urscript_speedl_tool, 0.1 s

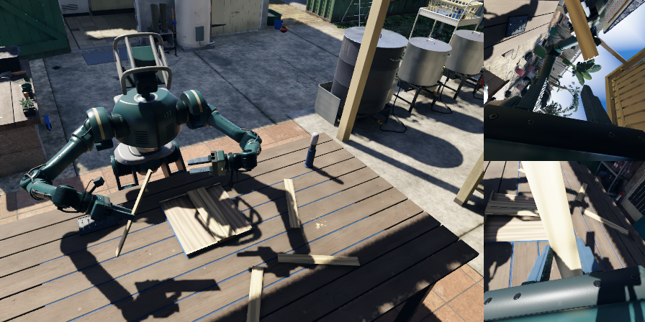R -327 892 828, 87 47 13, 36 -44 -82, 39. L -133 808 997, -98 10 -15, -4 -92 -39, 58. Base. Camera 1104, 4 61 79, 100 -6 0

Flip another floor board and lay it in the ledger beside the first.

speedl(in_tool([0.149, 0.026, 0.165, -0.40, 0.54, -0.80]), a=5) # right
rq_move(190) # right
speedl(in_tool([-0.001, 0.000, 0.019, -0.17, -0.16, -0.25]), a=5) # left
rq_move(122) # left
set_base([0.000, 0.000, 0.00])
